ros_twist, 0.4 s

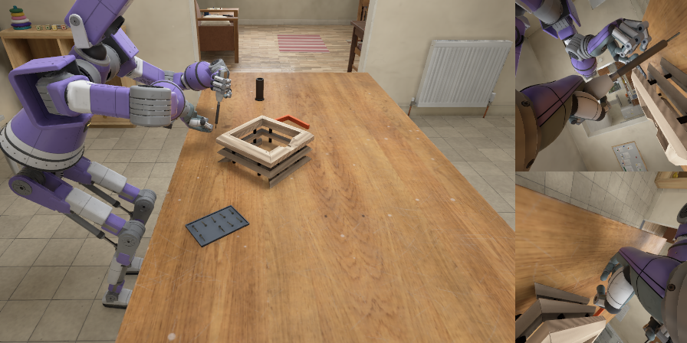R 467 23 78, 89 5 -46, -32 77 -55, 3, tips 17 34 106, 18 61 108, 6 43 74, -10 40 66. L 543 76 205, 71 -70 -9, 68 72 -17, 0, tips 36 -65 102, 20 -37 69, 5 -36 68, -9 -32 64. Base. Camera 604 -1086 638, 2 83 -56, 100 -2 1

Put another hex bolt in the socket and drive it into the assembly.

right_twist: {linear: {x: -0.015, y: -0.156, z: 0.015}, angular: {x: -1.03, y: 0.20, z: -0.16}}
right_gripper: {position: 0.003}
right_thumb: {thumb_x: 0.000, thumb_y: 0.000, thumb_z: 0.000}
right_index: {index_x: 0.000, index_y: 0.000, index_z: 0.000}
right_middle: {middle_x: 0.000, middle_y: 0.000, middle_z: 0.000}
right_ring: {ring_x: 0.000, ring_y: 0.000, ring_z: 0.000}
left_twist: {linear: {x: 0.055, y: 0.001, z: 0.060}, angular: {x: 0.05, y: -0.05, z: 0.14}}
left_gripper: {position: 0.000}
left_thumb: {thumb_x: 0.000, thumb_y: 0.000, thumb_z: 0.000}
left_index: {index_x: 0.000, index_y: 0.000, index_z: 0.000}
left_middle: {middle_x: 0.000, middle_y: 0.000, middle_z: 0.000}
left_ring: {ring_x: -0.003, ring_y: 0.000, ring_z: 0.002}
cmd_vel: {linear: {x: 0.000, y: 0.000}, angular: {z: 0.000}}
